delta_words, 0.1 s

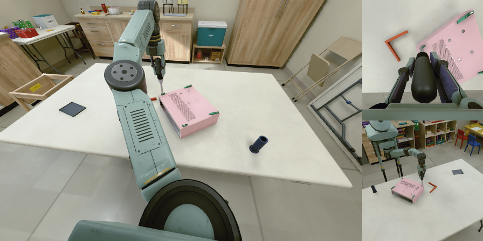R -120 322 640, 3 100 0, 99 -3 -14, 32. Base. Camera 574, 0 75 66, 100 0 0

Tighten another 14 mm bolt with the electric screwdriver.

R down 4 tipaway 0 close 32
